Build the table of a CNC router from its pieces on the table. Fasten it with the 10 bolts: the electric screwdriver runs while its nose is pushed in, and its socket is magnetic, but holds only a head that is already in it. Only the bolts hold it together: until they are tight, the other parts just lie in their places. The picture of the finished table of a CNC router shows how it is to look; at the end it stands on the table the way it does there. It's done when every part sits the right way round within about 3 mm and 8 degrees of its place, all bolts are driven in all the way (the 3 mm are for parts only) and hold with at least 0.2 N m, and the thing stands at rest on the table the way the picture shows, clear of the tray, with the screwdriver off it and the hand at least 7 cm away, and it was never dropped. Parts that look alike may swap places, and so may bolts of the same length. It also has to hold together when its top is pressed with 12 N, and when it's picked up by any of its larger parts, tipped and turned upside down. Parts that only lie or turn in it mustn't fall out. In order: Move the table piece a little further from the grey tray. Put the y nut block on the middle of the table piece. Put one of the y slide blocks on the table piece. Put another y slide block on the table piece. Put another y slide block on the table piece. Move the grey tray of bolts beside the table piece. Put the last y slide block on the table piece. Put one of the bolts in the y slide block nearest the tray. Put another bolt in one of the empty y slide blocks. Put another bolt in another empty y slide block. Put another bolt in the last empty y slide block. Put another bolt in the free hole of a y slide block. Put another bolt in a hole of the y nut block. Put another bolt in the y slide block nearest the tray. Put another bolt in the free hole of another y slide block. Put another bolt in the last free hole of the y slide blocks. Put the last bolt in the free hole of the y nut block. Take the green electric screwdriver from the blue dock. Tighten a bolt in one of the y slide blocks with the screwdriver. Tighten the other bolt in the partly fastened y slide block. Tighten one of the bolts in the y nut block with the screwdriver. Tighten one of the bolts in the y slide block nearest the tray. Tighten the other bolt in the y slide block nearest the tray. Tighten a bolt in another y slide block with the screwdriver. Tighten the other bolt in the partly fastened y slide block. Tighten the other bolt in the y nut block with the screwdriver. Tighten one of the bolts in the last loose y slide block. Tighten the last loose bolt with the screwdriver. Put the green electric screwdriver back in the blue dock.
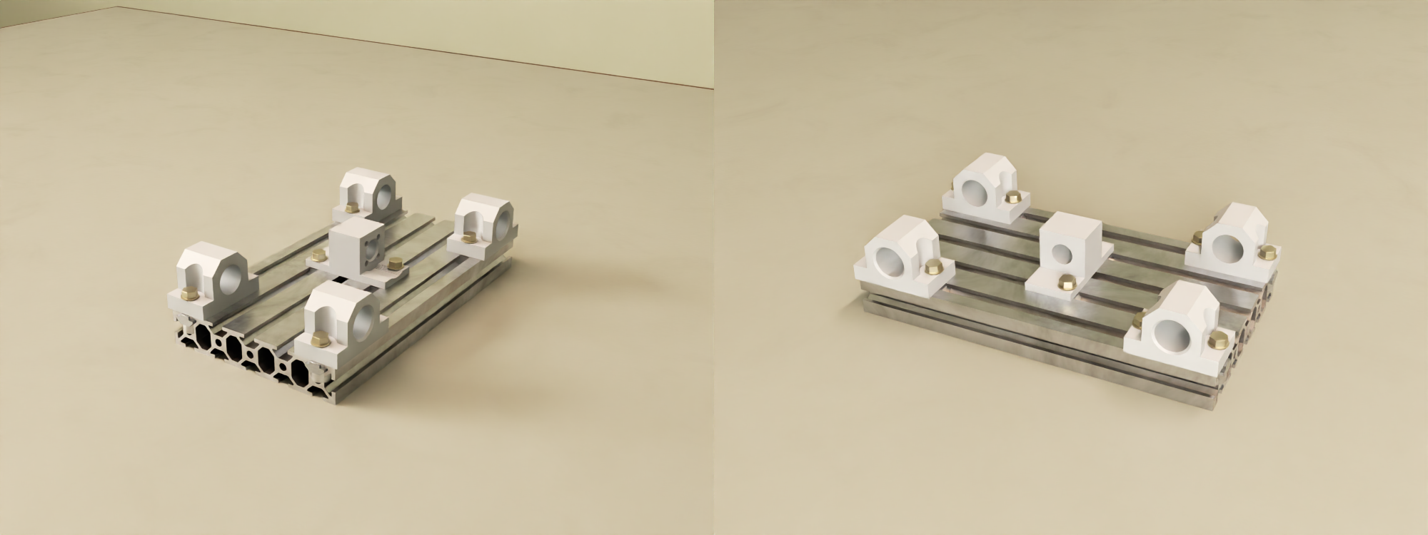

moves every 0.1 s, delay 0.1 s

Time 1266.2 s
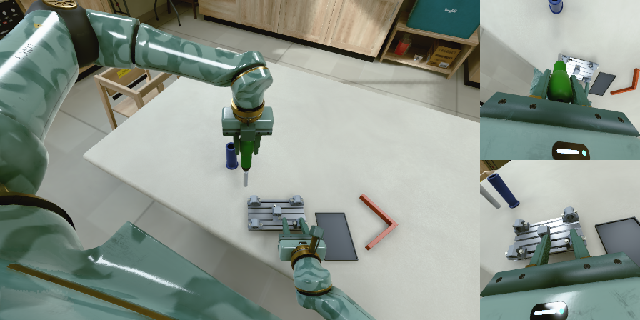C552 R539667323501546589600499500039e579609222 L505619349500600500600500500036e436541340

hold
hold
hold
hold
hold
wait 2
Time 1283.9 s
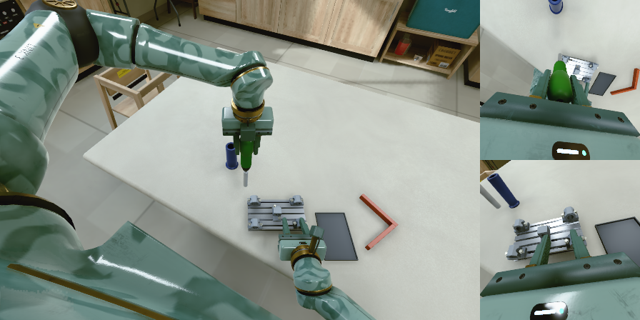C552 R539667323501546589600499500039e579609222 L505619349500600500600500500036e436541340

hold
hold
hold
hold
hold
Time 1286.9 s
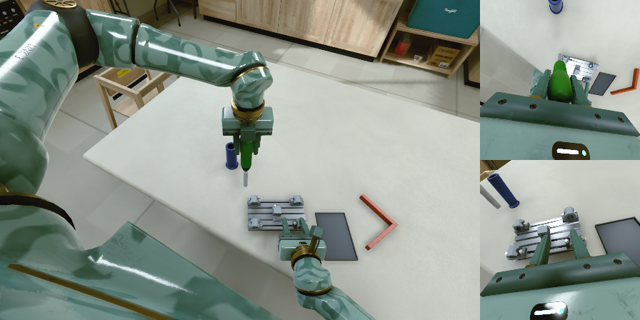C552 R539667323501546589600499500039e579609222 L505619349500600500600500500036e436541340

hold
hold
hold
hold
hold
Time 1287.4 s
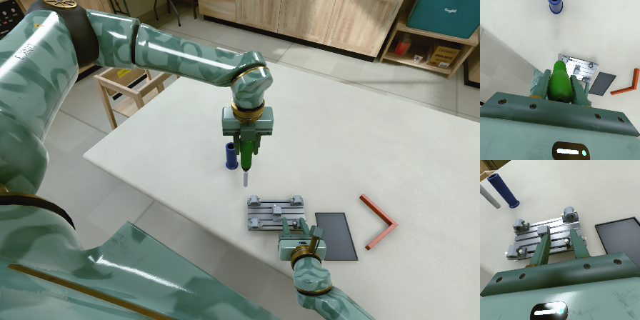C552 R539667323501546589600499500039e579609222 L505619349500600500600500500036e436541340

hold
hold
hold
hold
hold
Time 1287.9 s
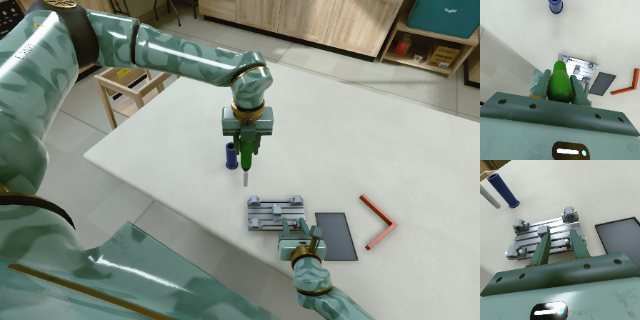C552 R539667323501546589600499500039e579609222 L505619349500600500600500500036e436541340

hold
hold
hold
hold
hold
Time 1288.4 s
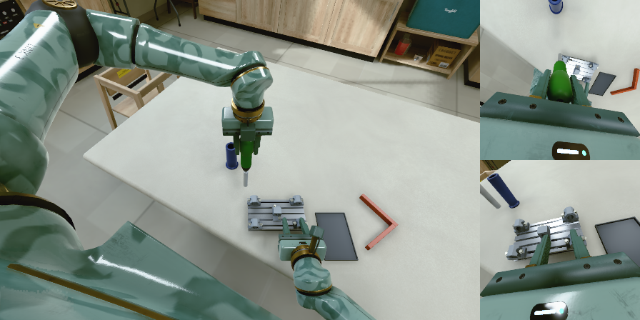C552 R539667323501546589600499500039e579609222 L505619349500600500600500500036e436541340

hold
hold
hold
hold
hold
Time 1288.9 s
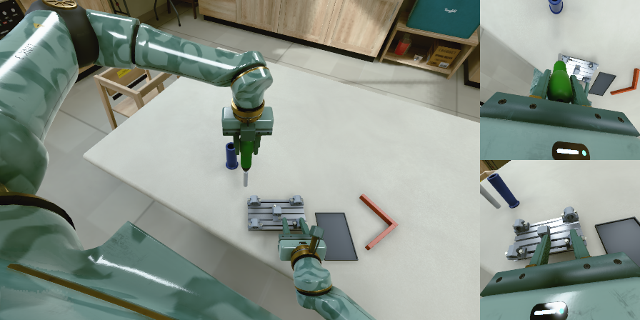C552 R539667323501546589600499500039e579609222 L505619349500600500600500500036e436541340

hold
hold
hold
hold
hold
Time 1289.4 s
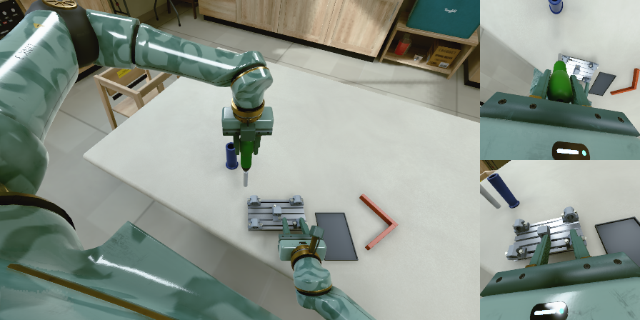C552 R539667323501546589600499500039e579609222 L505619349500600500600500500036e436541340

hold
hold
hold
hold
hold
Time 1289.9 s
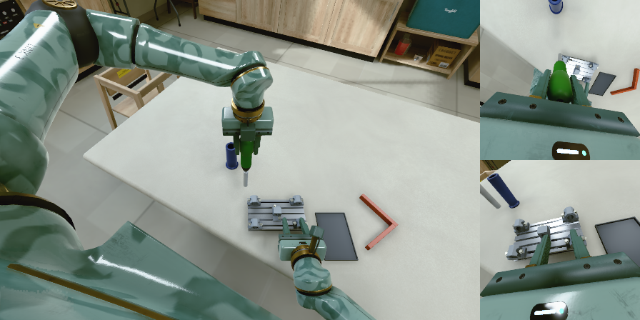C552 R539667323501546589600499500039e579609222 L505619349500600500600500500036e436541340

hold
hold
hold
hold
hold
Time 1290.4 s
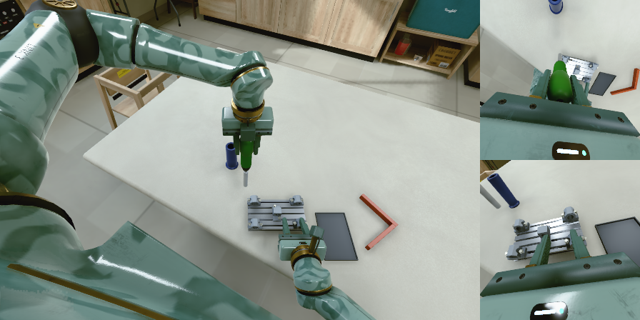C552 R539667323501546589600499500039e579609222 L505619349500600500600500500036e436541340

hold
hold
hold
hold
hold
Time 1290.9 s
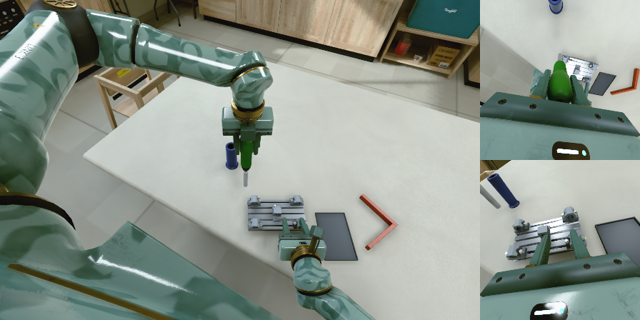C552 R539667323501546589600499500039e579609222 L505619349500600500600500500036e436541340

hold
hold
hold
hold
hold
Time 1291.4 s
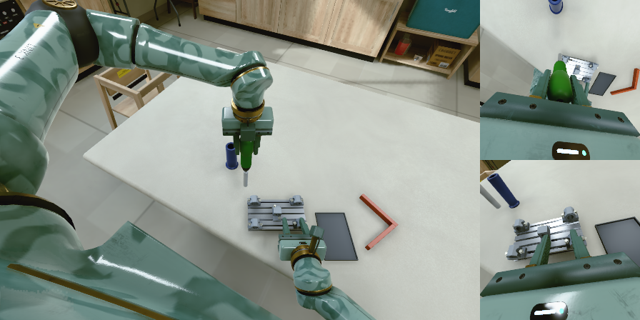C552 R539667323501546589600499500039e579609222 L505619349500600500600500500036e436541340

hold
hold
hold
hold
hold
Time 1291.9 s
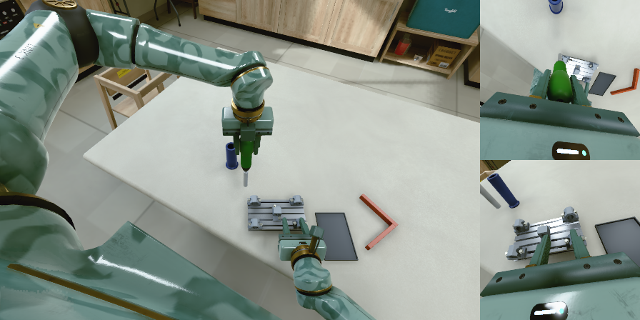C552 R539667323501546589600499500039e579609222 L505619349500600500600500500036e436541340

hold
hold
hold
hold
hold
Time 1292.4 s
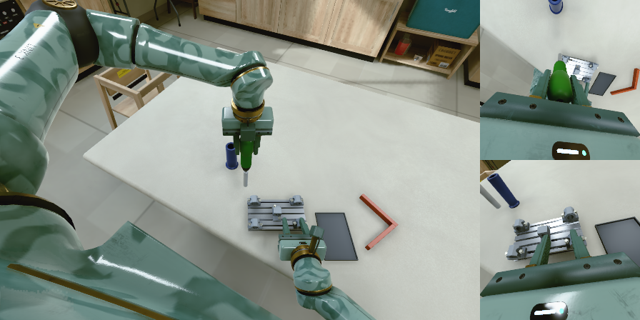C552 R539667323501546589600499500039e579609222 L505619349500600500600500500036e436541340

hold
hold
hold
hold
hold
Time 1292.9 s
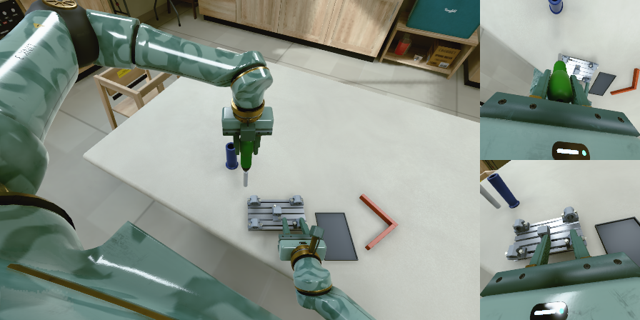C552 R539667323501546589600499500039e579609222 L505619349500600500600500500036e436541340

hold
hold
hold
hold
hold
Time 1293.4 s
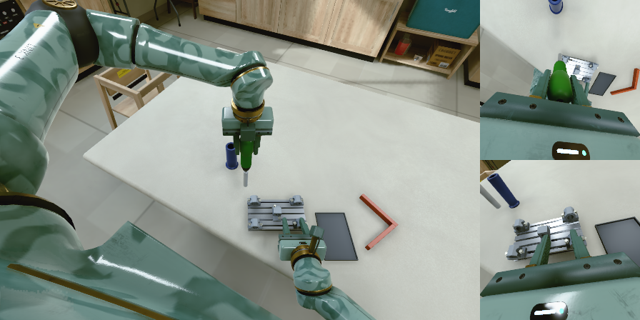C552 R539667323501546589600499500039e579609222 L505619349500600500600500500036e436541340

hold
hold
hold
hold
hold
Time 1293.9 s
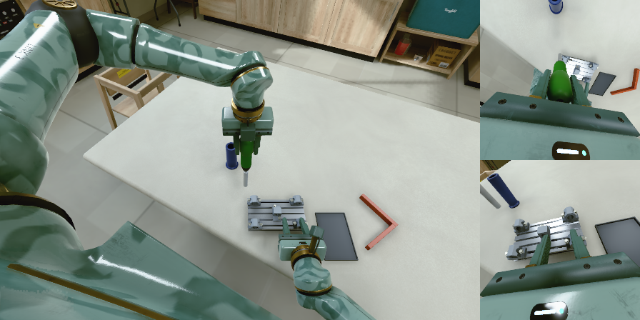C552 R539667323501546589600499500039e579609222 L505619349500600500600500500036e436541340

hold
hold
hold
hold
hold
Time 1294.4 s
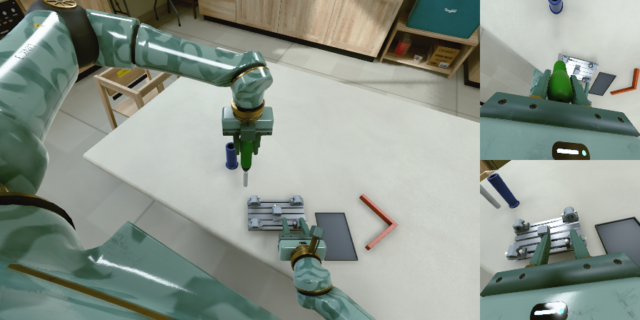C552 R539667323501546589600499500039e579609222 L505619349500600500600500500036e436541340

hold
hold
hold
hold
hold
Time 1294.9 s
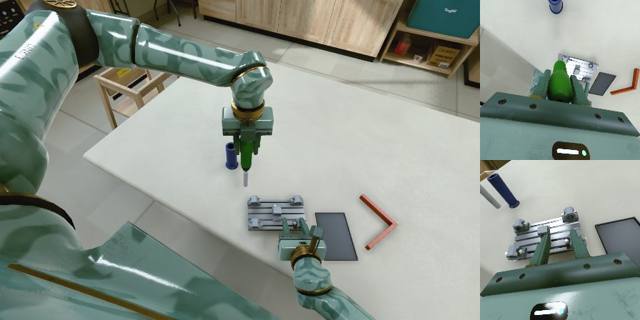C552 R539667323501546589600499500039e579609222 L505619349500600500600500500036e436541340

hold
hold
hold
hold
hold
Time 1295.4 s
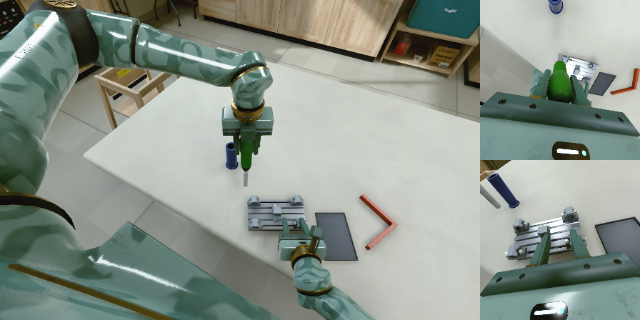C552 R539667323501546589600499500039e579609222 L505619349500600500600500500036e436541340

hold
hold
hold
hold
hold
hold
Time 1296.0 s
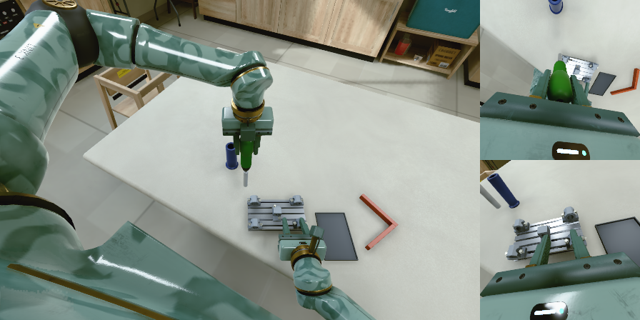C552 R539667323501546589600499500039e579609222 L505619349500600500600500500036e436541340

hold
hold
hold
hold
hold
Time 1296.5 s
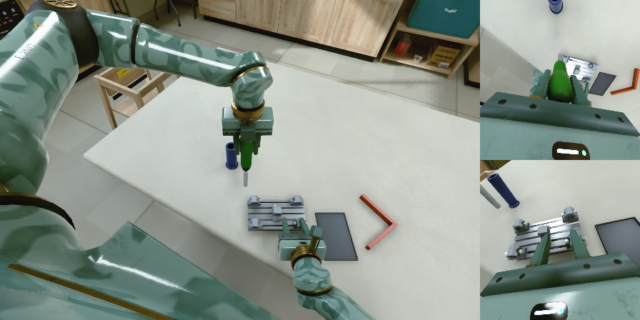C552 R539667323501546589600499500039e579609222 L505619349500600500600500500036e436541340

hold
hold
hold
hold
hold
hold
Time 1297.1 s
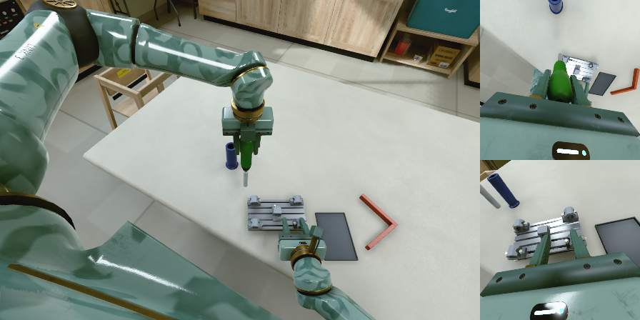C552 R539667323501546589600499500039e579609222 L505619349500600500600500500036e436541340

hold
hold
hold
hold
hold
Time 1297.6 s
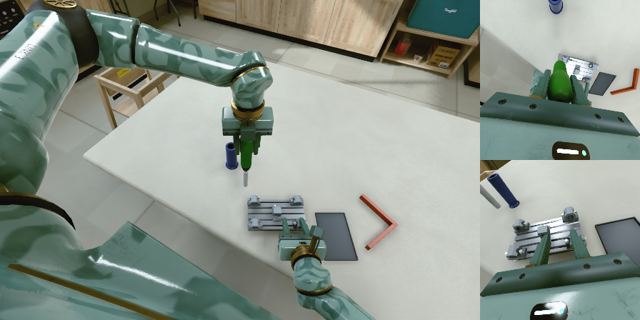C552 R539667323501546589600499500039e579609222 L505619349500600500600500500036e436541340

hold
hold
hold
hold
hold
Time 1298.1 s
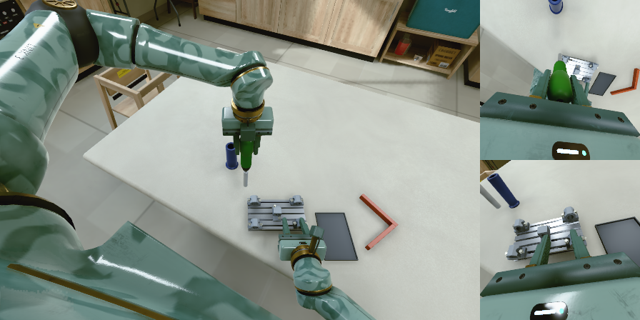C552 R539667323501546589600499500039e579609222 L505619349500600500600500500036e436541340

hold
hold
hold
hold
hold
hold
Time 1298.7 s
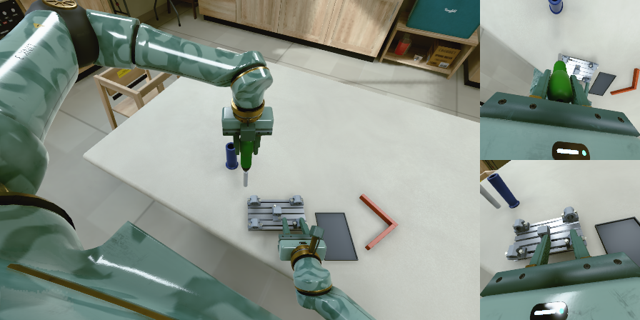C552 R539667323501546589600499500039e579609222 L505619349500600500600500500036e436541340

hold
hold
hold
hold
hold
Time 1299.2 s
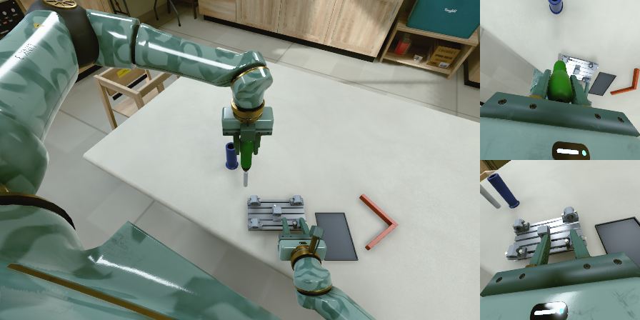C552 R539667323501546589600499500039e579609222 L505619349500600500600500500036e436541340

hold
hold
hold
hold
hold
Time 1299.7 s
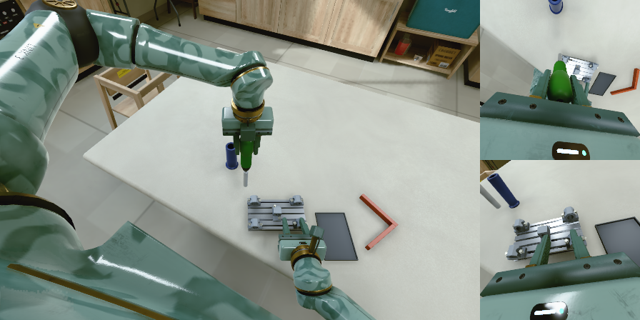C552 R539667323501546589600499500039e579609222 L505619349500600500600500500036e436541340

hold
hold
hold
hold
hold
hold
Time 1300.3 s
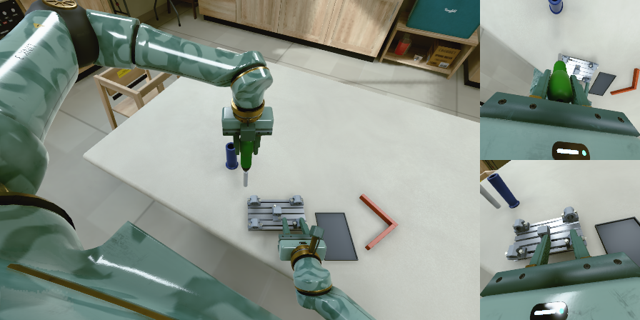C552 R539667323501546589600499500039e579609222 L505619349500600500600500500036e436541340

hold
hold
hold
hold
hold
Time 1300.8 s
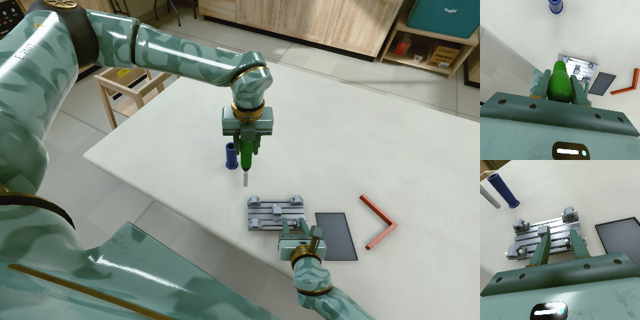C552 R539667323501546589600499500039e579609222 L505619349500600500600500500036e436541340

hold
hold
hold
hold
hold
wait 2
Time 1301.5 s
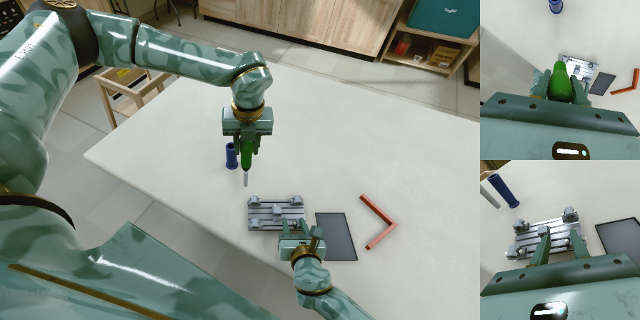C552 R539667323501546589600499500039e579609222 L505619349500600500600500500036e436541340

hold
hold
hold
hold
hold
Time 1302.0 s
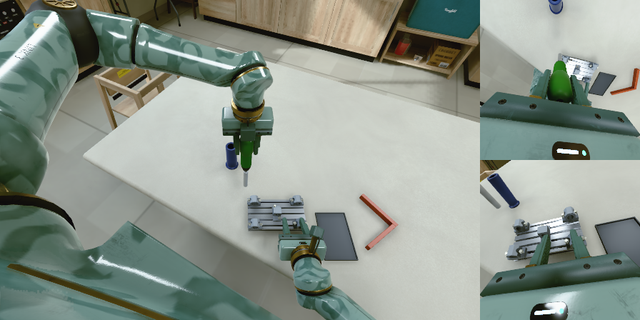C552 R539667323501546589600499500039e579609222 L505619349500600500600500500036e436541340

hold
hold
hold
hold
hold
hold
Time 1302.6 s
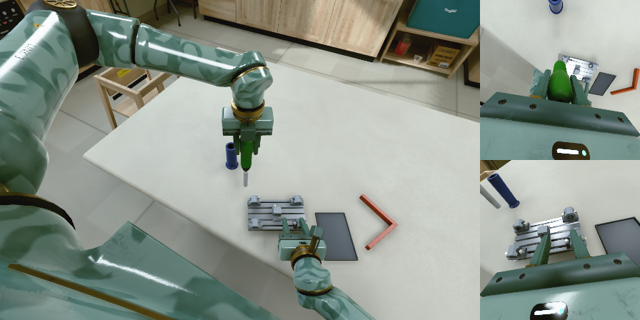C552 R539667323501546589600499500039e579609222 L505619349500600500600500500036e436541340

hold
hold
hold
hold
hold
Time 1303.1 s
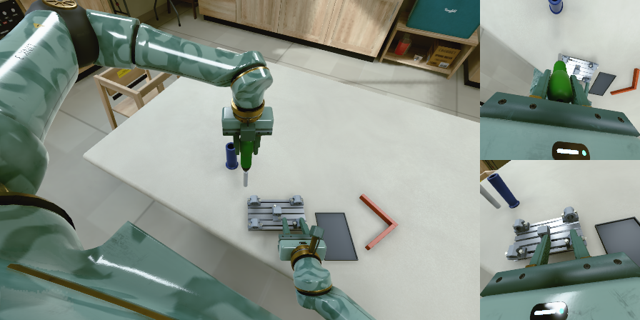C552 R539667323501546589600499500039e579609222 L505619349500600500600500500036e436541340

hold
hold
L502498496
L505499489
L508498480
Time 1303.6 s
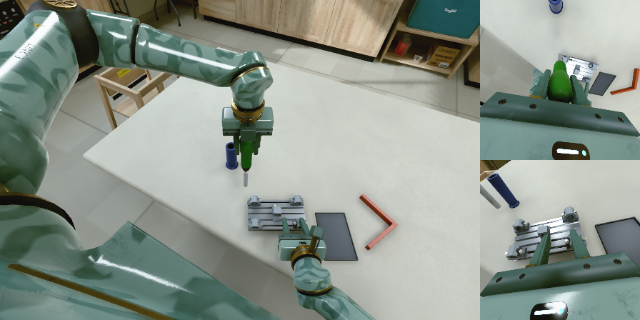C552 R539667323501546589600499500039e579609222 L505619349500600500600500500036e436541340

L511497473
L513497469
L513498467
L514499467
L514500468
